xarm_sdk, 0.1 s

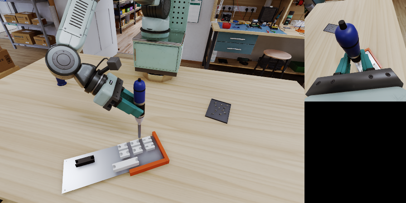R 549 43 938, -20 76 -62, 97 25 0, 32. Camera 897 160 1247, -77 -16 -61, -23 97 3
arm.set_servo_cartesian([548.6, 42.8, 938.1, 179.8, -51.8, 104.9])
arm.set_gripper_position(293)

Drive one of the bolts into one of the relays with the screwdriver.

arm.set_servo_cartesian([551.2, 36.6, 931.7, 179.8, -52.5, 104.8])
arm.set_gripper_position(4)
